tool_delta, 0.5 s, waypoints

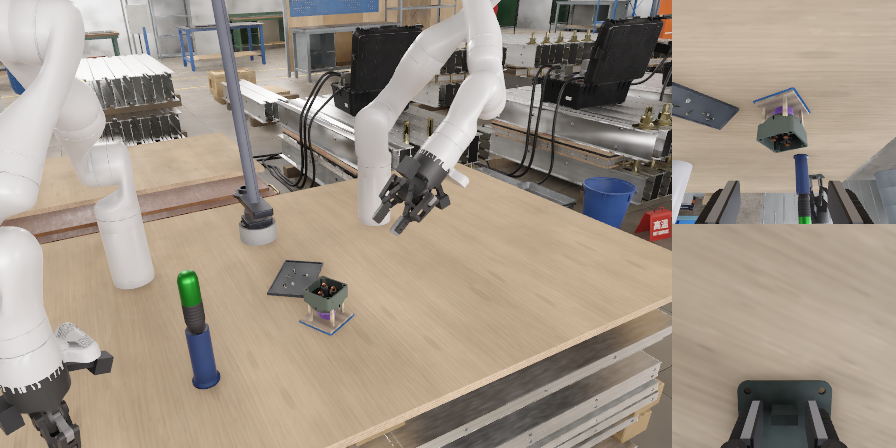R -408 572 496, 0 100 0, 77 0 -63, 30. L 93 417 894, -63 71 -32, 45 0 -89, 60. Camera 605, -1 43 90, 100 3 0

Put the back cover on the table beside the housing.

R500500500500500501474 L500500500
